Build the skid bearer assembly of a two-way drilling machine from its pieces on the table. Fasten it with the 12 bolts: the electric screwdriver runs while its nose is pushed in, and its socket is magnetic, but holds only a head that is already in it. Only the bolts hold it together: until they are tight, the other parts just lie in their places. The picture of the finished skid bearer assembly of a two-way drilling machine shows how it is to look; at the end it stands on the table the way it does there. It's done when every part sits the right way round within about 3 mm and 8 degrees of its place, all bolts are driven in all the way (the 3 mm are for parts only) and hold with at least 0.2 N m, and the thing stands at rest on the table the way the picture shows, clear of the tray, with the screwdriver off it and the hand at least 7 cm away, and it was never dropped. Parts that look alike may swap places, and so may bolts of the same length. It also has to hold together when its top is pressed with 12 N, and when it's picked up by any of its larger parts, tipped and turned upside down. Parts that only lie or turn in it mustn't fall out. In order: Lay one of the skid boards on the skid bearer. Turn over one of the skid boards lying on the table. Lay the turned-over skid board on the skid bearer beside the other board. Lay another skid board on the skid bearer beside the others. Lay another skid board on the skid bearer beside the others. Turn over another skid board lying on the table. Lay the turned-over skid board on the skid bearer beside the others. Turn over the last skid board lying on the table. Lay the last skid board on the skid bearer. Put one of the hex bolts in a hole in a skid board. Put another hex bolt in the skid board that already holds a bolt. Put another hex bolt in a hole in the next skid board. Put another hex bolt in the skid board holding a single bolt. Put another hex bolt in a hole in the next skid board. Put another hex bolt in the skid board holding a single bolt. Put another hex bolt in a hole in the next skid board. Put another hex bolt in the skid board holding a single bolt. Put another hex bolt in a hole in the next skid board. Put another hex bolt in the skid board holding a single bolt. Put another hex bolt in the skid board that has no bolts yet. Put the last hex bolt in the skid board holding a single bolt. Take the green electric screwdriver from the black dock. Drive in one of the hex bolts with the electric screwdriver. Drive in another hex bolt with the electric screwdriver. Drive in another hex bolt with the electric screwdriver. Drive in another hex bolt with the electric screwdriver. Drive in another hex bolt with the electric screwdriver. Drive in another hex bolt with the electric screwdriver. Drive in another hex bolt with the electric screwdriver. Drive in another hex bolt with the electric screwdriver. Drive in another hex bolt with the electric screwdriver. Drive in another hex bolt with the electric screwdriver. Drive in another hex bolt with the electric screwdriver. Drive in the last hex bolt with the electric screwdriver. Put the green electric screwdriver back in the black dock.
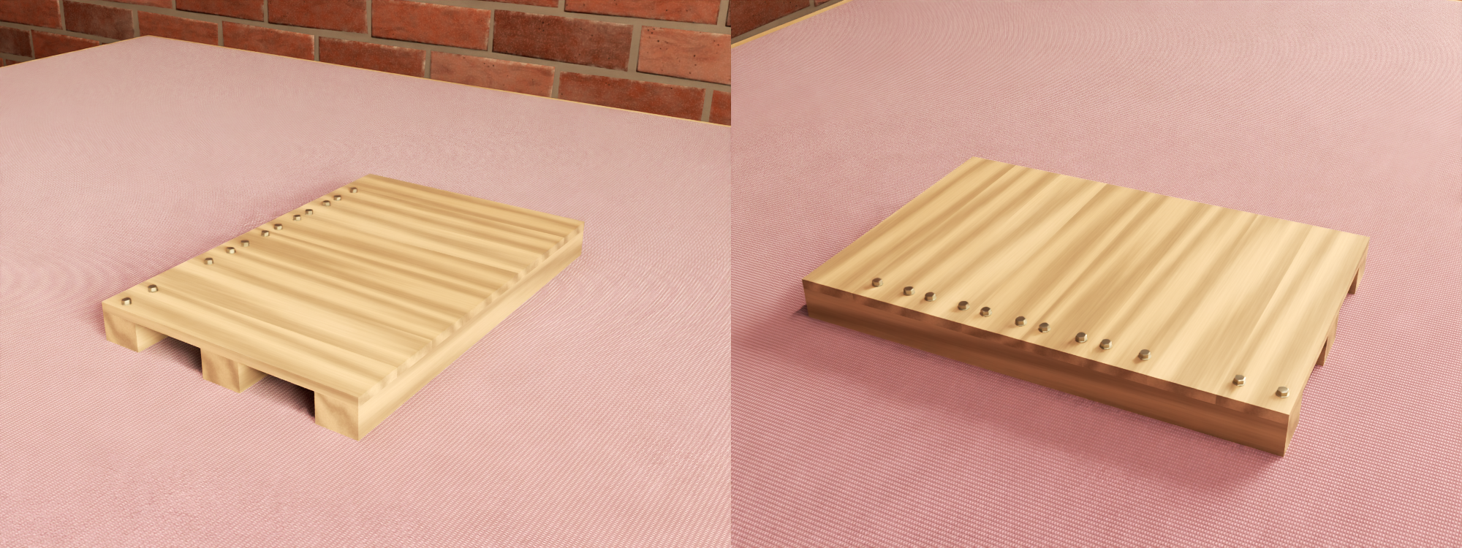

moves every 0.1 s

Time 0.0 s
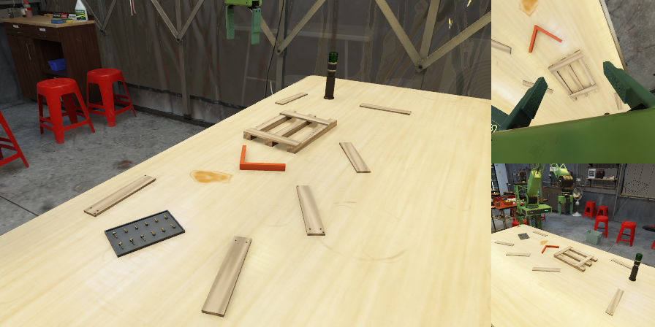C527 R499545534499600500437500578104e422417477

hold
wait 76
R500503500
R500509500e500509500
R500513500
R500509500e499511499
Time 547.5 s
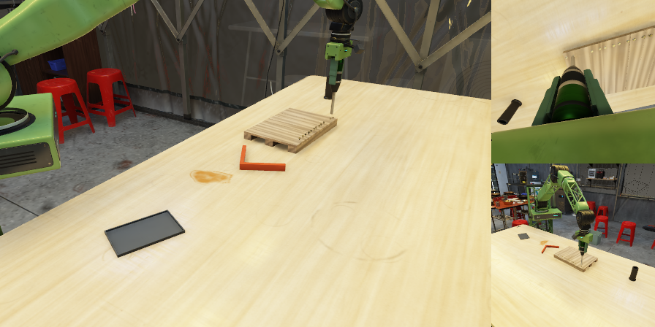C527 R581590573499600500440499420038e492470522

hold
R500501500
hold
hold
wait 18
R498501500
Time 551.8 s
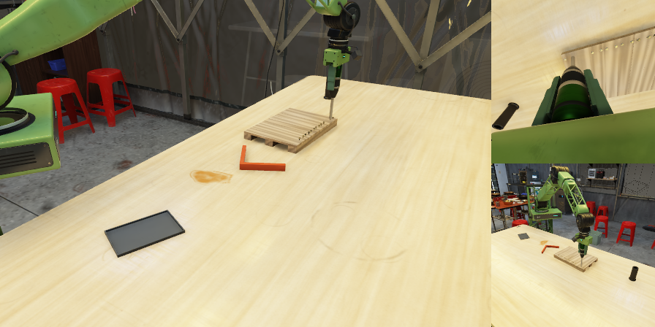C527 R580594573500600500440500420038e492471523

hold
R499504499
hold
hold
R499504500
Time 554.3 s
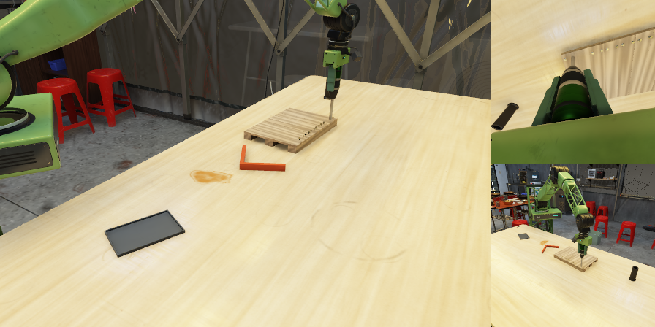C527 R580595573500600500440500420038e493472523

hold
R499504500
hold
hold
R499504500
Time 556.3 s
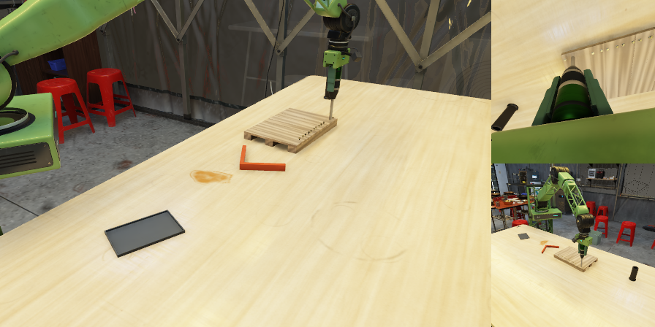C527 R580595573500600500440500420038e493472523

hold
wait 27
R500499499
R501478499
R500462497
R492470488
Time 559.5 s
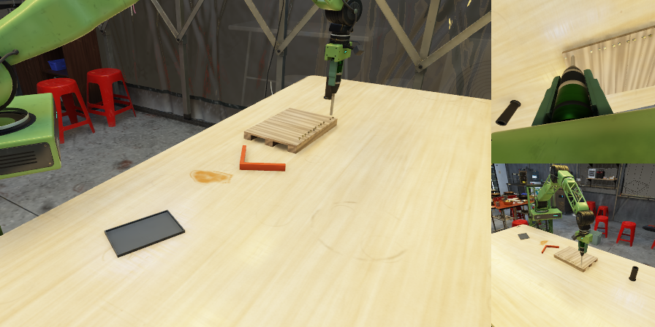C527 R580587572499600500440499420038e491468522

R485493480
R484507476
R485506478
R490509486
R496512494
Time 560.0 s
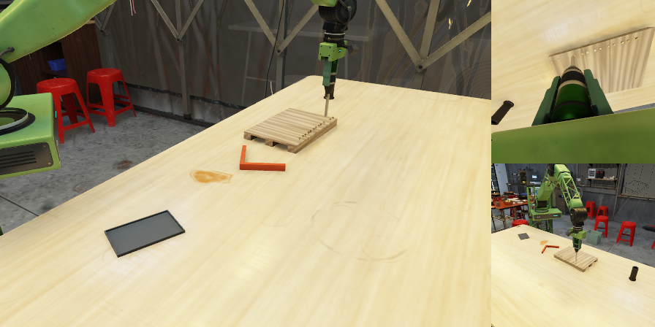C527 R573588562499600500440500420038e488459516

R499509499
hold
hold
hold
hold
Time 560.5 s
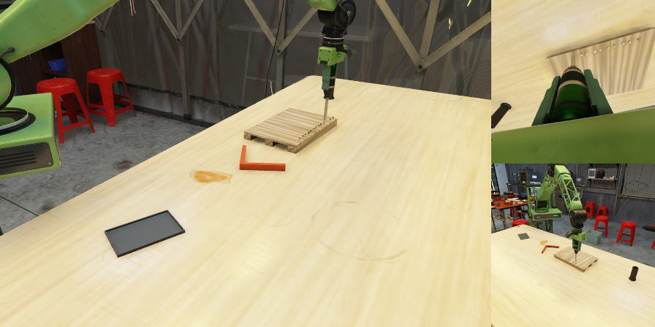C527 R573591562499600500440499420038e489460517

hold
hold
hold
hold
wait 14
R499500500
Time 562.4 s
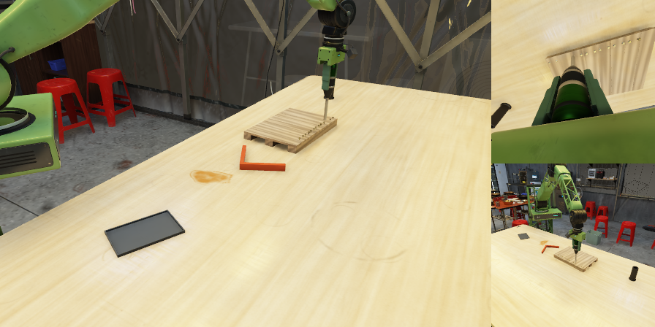C527 R573591562499600500440499420038e489460517

R497502500
R497503500
R498503500
R499503500
R500503500
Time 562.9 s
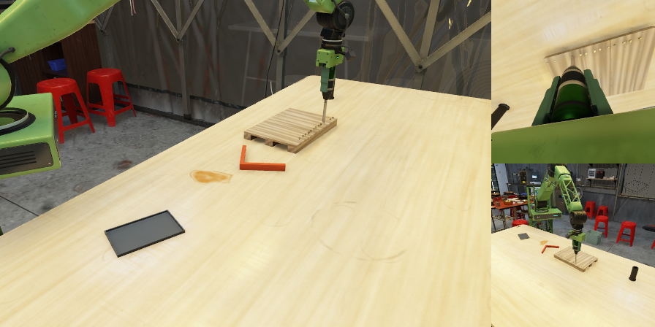C527 R572592562499600500440499420038e489460517

R500503499
hold
R500503500
hold
hold
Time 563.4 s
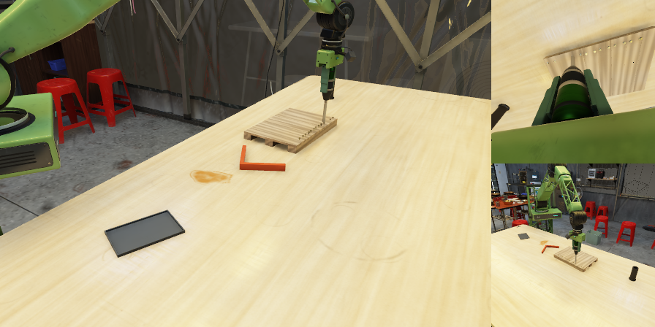C527 R572593562499600500440499420038e489461517

R500503500
hold
hold
R499504499
hold
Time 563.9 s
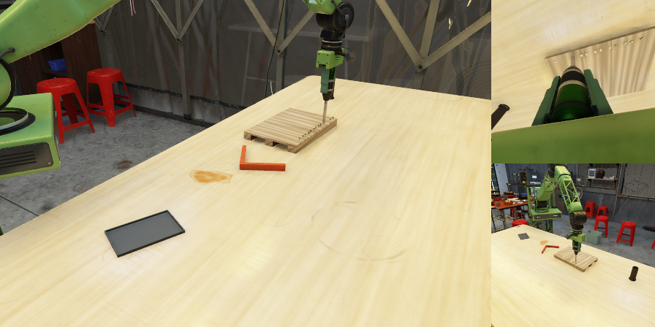C527 R572593562500600500440500420038e489461517

hold
R499503500
hold
hold
hold
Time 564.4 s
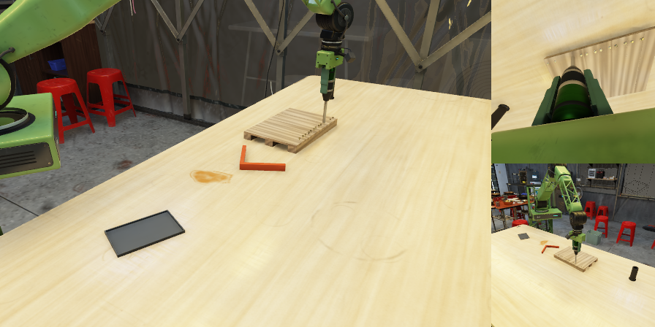C527 R572594562500600500440500420038e489461517

R500504500
hold
hold
hold
R499503500
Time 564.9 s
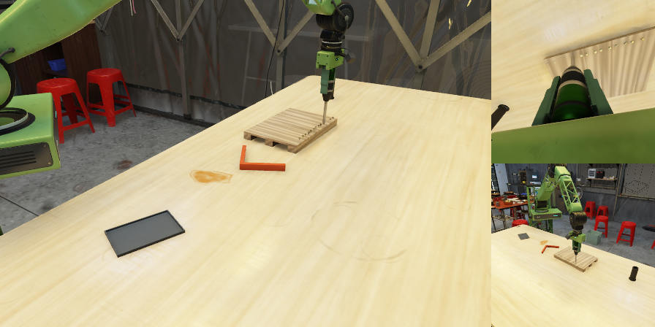C527 R572594562500600500440500420038e489461517

hold
hold
hold
hold
hold
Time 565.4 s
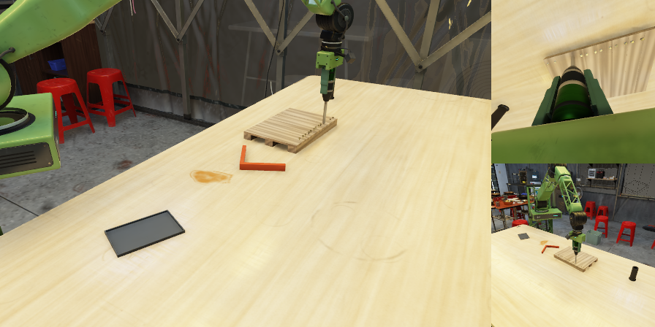C527 R572594562500600500440500420038e489461517

hold
hold
R499503499
hold
R499504500
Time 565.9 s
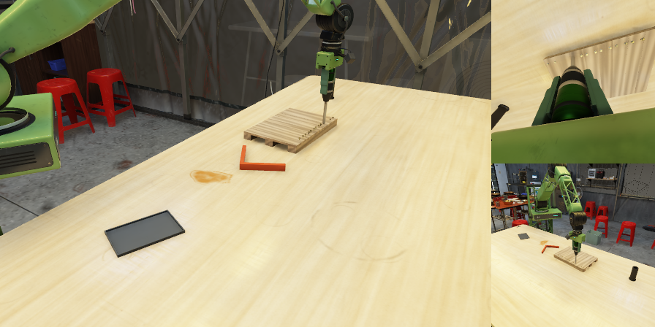C527 R572594562500600500440500420038e489461517

hold
hold
hold
hold
hold
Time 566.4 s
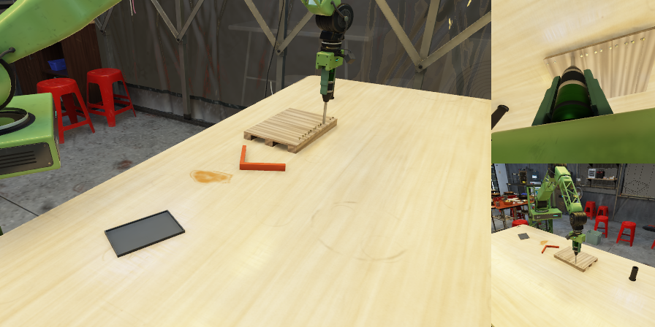C527 R572594562500600500440500420038e489461517

hold
R500503499
hold
hold
R499503500
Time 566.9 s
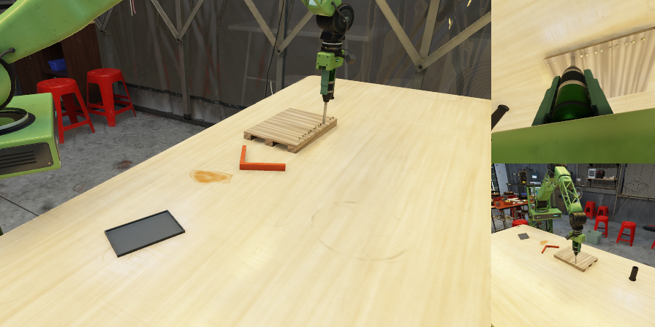C527 R572595562499600500440500420038e490462517

hold
hold
hold
R499504500
hold
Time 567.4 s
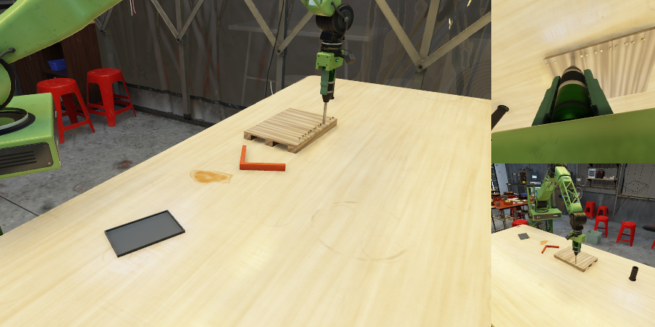C527 R572595562500600500440500420038e489462517

hold
hold
hold
R500504499
hold
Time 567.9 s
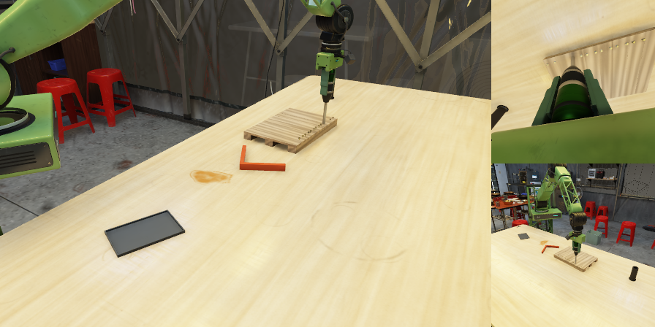C527 R572595562500600500440500420038e490462517

R499503500500500501500
R499503500
hold
hold
R499504500
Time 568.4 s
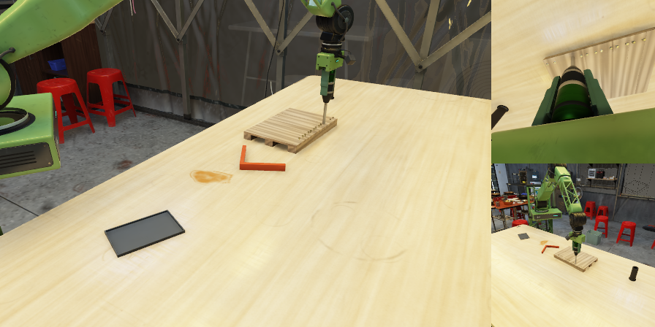C527 R572595562500600500440500420038e490462517

hold
hold
hold
hold
hold
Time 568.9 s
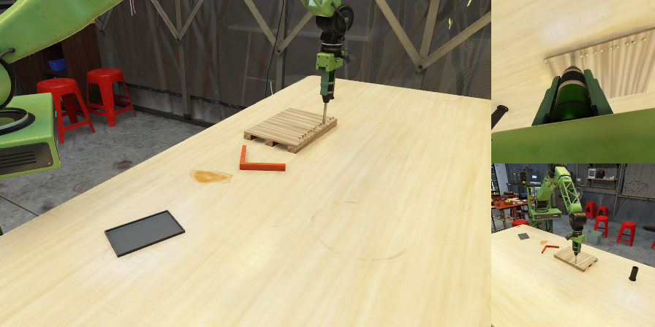C527 R572595562500600500440500420038e490462517

hold
hold
hold
hold
hold
hold
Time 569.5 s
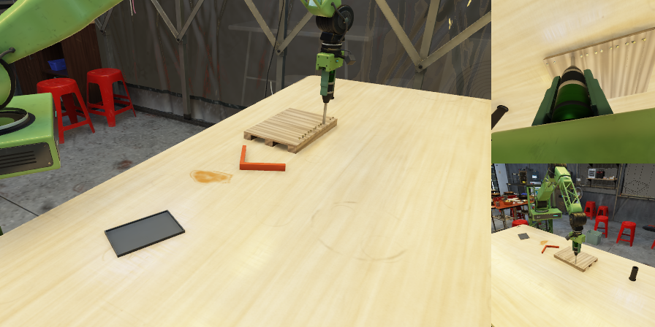C527 R572595562500600500440500420038e490462517

hold
hold
hold
hold
hold
